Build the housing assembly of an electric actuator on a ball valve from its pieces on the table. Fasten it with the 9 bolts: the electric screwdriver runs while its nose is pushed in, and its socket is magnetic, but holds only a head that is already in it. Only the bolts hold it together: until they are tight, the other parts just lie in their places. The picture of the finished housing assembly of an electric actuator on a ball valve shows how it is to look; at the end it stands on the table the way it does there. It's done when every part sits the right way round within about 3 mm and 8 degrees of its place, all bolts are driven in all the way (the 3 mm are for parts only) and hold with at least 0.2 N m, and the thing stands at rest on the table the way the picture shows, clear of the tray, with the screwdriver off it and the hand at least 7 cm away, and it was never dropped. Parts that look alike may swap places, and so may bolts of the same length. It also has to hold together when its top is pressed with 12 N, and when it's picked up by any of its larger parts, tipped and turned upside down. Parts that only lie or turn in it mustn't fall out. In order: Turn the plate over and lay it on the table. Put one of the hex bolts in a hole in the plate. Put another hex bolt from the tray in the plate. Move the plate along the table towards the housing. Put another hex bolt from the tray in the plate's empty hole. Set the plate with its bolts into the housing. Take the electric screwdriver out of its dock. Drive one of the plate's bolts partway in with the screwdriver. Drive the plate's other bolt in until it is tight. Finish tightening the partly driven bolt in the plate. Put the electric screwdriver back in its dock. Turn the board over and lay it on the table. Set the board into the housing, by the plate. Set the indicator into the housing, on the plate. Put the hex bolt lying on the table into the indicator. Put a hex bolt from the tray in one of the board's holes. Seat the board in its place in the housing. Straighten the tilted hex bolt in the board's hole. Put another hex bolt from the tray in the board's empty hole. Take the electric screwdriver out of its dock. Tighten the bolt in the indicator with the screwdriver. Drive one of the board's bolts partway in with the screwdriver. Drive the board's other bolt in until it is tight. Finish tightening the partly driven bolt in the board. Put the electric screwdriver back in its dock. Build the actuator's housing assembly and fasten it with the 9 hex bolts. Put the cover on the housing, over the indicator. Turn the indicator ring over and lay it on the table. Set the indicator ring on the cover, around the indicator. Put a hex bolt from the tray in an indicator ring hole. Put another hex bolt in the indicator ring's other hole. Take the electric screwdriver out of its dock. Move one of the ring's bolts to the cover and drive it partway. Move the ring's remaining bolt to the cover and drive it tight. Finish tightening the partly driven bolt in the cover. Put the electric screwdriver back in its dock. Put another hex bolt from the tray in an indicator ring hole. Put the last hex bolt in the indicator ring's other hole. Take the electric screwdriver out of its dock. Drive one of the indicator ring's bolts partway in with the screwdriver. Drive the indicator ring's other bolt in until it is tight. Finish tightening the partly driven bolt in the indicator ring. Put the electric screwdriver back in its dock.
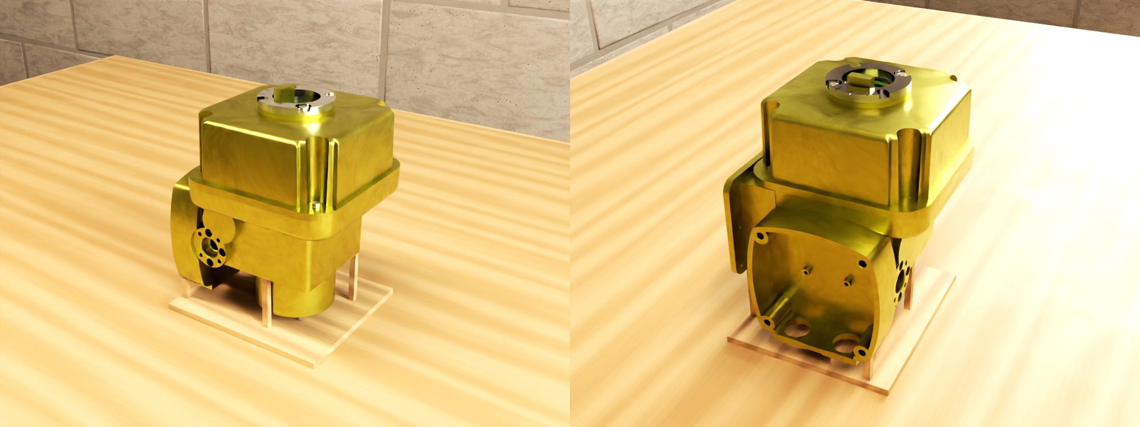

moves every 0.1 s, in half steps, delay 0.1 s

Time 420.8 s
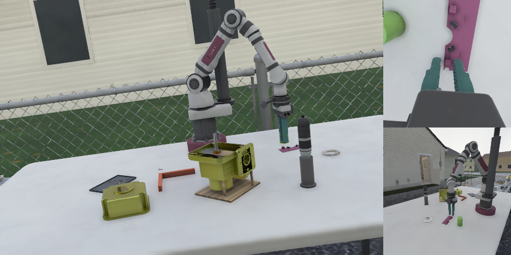C513 R576619634499600503524503403018

R496502499500500502500
hold
hold
hold
hold
hold
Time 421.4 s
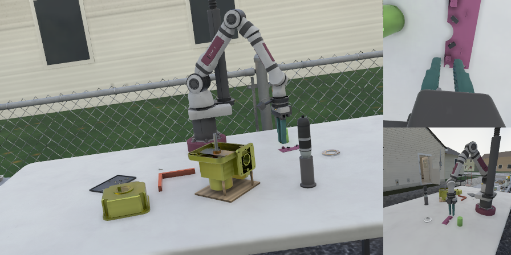C513 R575619634498600503524504403018

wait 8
R502508500
R501518498500498500500
R501522498
R500520500
R500516500
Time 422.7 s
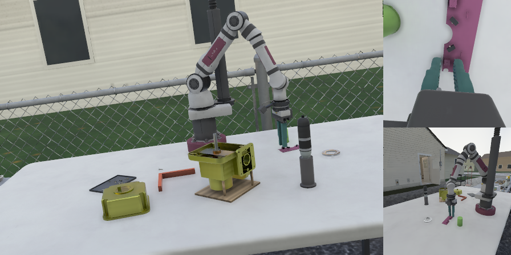C513 R575623634498600503525504403018

R500512500
hold
R500502500500500500483
hold
hold
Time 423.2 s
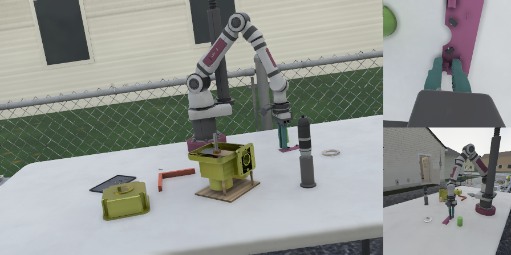C513 R575625634498600503525503403008

hold
hold
hold
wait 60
R500498500
R498494499
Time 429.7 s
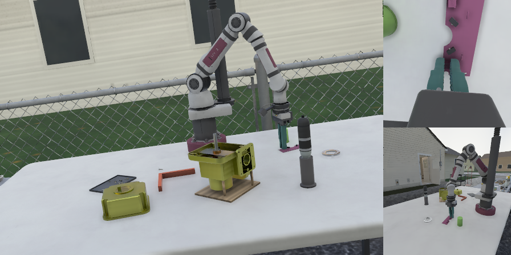C513 R575625634498600503525504403008

R490486494500502500500
R481476488500504500500
R466466479500508500500
R451456468498512500500
R441450461499514502500
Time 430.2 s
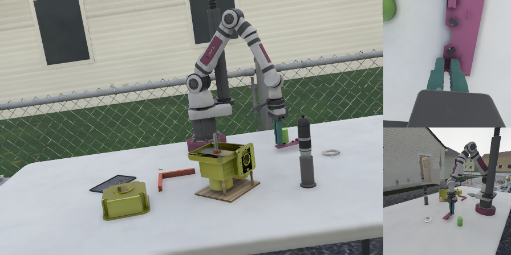C513 R569619630499600503520503402008

R436444456499516502500
R433442452499518502500
R431440451499520502500
R432438448499520504500
R434438446499520504500
